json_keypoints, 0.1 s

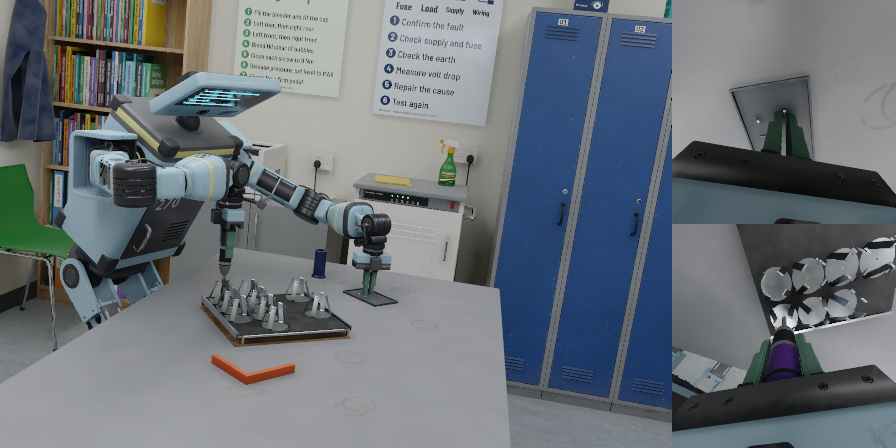R 388 -136 167, 1 1 -100, 81 -58 0, 33. L 610 313 16, 0 1 -100, 71 71 0, 7. Base. Camera 1483 -1687 649, -44 88 -20, 88 47 11
{"right": {"points": [387.6, -136.9, 287.5, 366.7, -120.5, 167.5, 409.8, -151.4, 167.5]}, "left": {"points": [610.5, 312.8, 135.8, 619.6, 323.1, 15.8, 600.3, 303.8, 15.8]}, "base": [0.0, 0.0, 0.000]}

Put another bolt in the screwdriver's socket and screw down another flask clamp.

{"right": {"points": [387.6, -136.8, 286.0, 380.1, -130.2, 166.0, 396.4, -141.8, 166.0]}, "left": {"points": [611.1, 312.3, 134.5, 620.7, 322.9, 14.5, 600.3, 302.8, 14.5]}}
